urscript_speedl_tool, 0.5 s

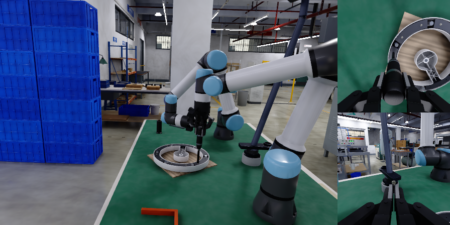R 231 368 1269, 86 0 -51, -51 -1 -86, 2. L 165 327 1027, 0 100 2, -76 -1 65, 29. Camera 542, 1 23 97, 100 -3 0

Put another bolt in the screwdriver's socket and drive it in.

speedl(in_tool([0.000, 0.000, 0.000, 0.00, 0.00, 0.00]), a=5) # right
rq_move(255) # right
speedl(in_tool([0.000, 0.000, 0.003, 0.00, 0.00, 0.00]), a=5) # left
rq_move(255) # left
